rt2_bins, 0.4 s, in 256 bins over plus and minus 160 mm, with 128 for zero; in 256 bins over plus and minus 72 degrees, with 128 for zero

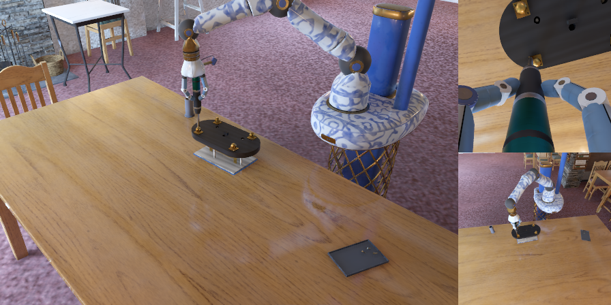R 460 -409 256, -5 3 -100, 66 75 -1, 22, tips 0 -26 145, 15 7 145, -12 6 145. Base. Camera 1382 713 933, -59 -60 -54, -72 70 0

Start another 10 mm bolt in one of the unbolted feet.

0 128 128 125 128 128 128 243 128 128 128 128 128 128 128 128 128 128 128 128
